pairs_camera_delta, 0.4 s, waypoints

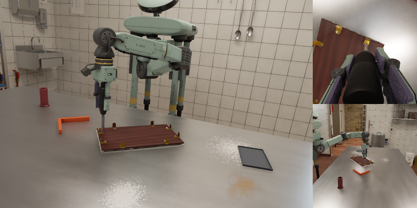R -201 0 878, -7 96 26, -67 -24 70, 34. Base. Camera 403, 8 -95 -29

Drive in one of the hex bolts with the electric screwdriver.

position x=+0 y=+5 z=+2 rotation rx=+0.8 ry=+0.0 rz=+0.2 grip=-33 | base forward=+0 left=-1 turn_left=+0.0
